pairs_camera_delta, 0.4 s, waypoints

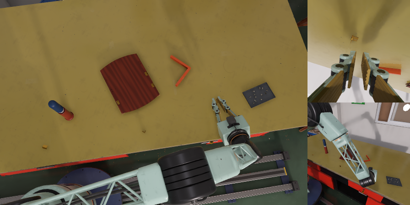R 323 -1 1230, -15 -62 77, -94 32 7, 14. Base. Camera 1235, -1 -30 -95

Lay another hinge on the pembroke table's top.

position x=+26 y=+7 z=+8 rotation rx=+3.2 ry=-1.9 rz=+8.8
